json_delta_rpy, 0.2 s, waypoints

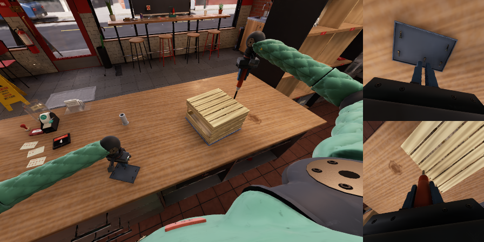R 713 -668 1114, 0 0 -100, 33 94 0, 30. L 576 155 795, 0 0 -100, 51 86 0, 9. Base. Head -21 46. Camera 137 -33 1525, 64 -25 -72, -36 -93 0

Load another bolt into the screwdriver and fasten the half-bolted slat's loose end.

{"right": {"position": {"x": -0.5, "y": -0.1, "z": 0.4}, "rotation": {"roll": -0.1, "pitch": 0.0, "yaw": 0.0}, "grip": 0.19}, "left": {"position": {"x": 0.1, "y": -0.1, "z": -0.2}}}
